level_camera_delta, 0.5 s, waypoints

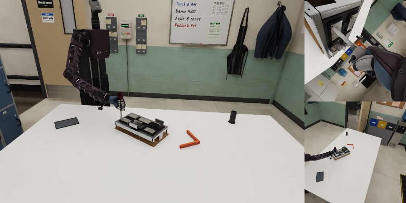R -164 499 1013, 57 12 -81, 80 17 58, 0, tips 30 53 87, 16 29 60, 5 28 60, -7 24 56, -18 24 54. Base. Camera 671, 1 41 91, 100 -2 0

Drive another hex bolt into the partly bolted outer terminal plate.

R499503501500500500500t498502499i500509485m500511491r499511489l499510484 B500500500
